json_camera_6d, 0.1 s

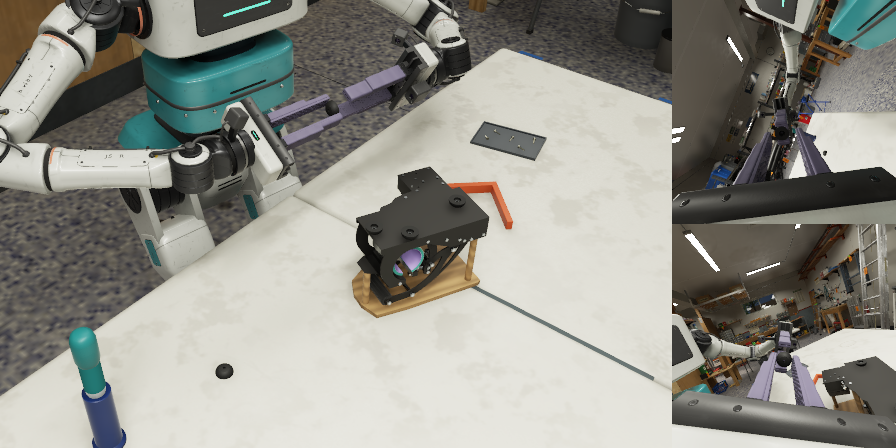R -14 -185 1308, 77 -40 50, 55 81 -19, 28. L 18 -203 1334, -77 40 -50, -33 43 84, 44. Base. Camera 971, 2 -78 -63
{"right": {"position": [-0.014, -0.185, 1.308], "rotation": [0.332, -0.421, -0.844, 0.547, 0.815, -0.191], "gripper": 0.028}, "left": {"position": [0.018, -0.203, 1.334], "rotation": [-0.551, -0.812, 0.194, -0.332, 0.427, 0.841], "gripper": 0.044}, "base": [0.000, 0.000, 0.000]}

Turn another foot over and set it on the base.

{"right": {"position": [-0.014, -0.185, 1.308], "rotation": [0.332, -0.421, -0.844, 0.547, 0.815, -0.191], "gripper": 0.025}, "left": {"position": [0.009, -0.197, 1.323], "rotation": [-0.552, -0.811, 0.196, -0.330, 0.428, 0.841], "gripper": 0.044}, "base": [0.000, 0.000, 0.000]}
